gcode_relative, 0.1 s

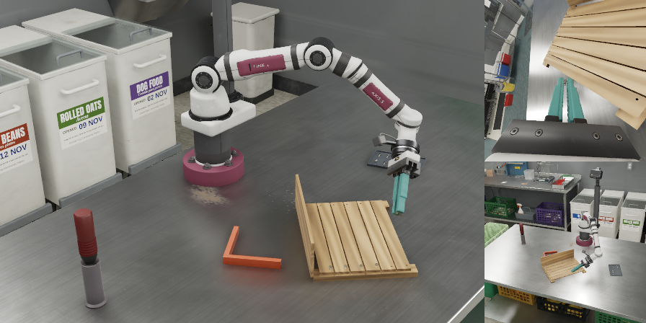R 549 70 59, 37 -72 -58, -72 17 -67, 6. Camera 1293 -1259 952, -61 65 -45, 74 67 -3

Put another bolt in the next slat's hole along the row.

G91 G1 X5.1 Y-9.7 Z0.4 A-2.5 B2.7 C2.5 S0.1
